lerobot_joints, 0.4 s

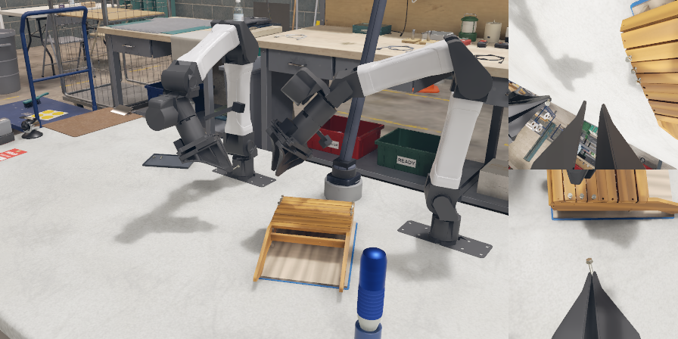R joints 8 -3 113 66 58 63, 289 -142 140, -3 53 -84, 81 50 29, 1. L joints 63 -7 116 29 100 47, 235 -40 141, 46 -51 -73, 32 86 -40, 16. Camera 1151 657 618, -71 -59 -38, -64 77 -2
{"right_j1.pos": 8.2, "right_j2.pos": -2.6, "right_j3.pos": 113.3, "right_j4.pos": 66.1, "right_j5.pos": 57.8, "right_j6.pos": 63.1, "right_grip.pos": 2, "left_j1.pos": 62.7, "left_j2.pos": -7.2, "left_j3.pos": 116.1, "left_j4.pos": 28.7, "left_j5.pos": 100.3, "left_j6.pos": 46.6, "left_grip.pos": 21}

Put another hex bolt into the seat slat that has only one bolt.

{"right_j1.pos": 9.3, "right_j2.pos": -3.1, "right_j3.pos": 113.9, "right_j4.pos": 65.6, "right_j5.pos": 57.2, "right_j6.pos": 66.0, "right_grip.pos": 0, "left_j1.pos": 63.2, "left_j2.pos": -5.8, "left_j3.pos": 120.3, "left_j4.pos": 14.5, "left_j5.pos": 102.4, "left_j6.pos": 70.4, "left_grip.pos": 21}
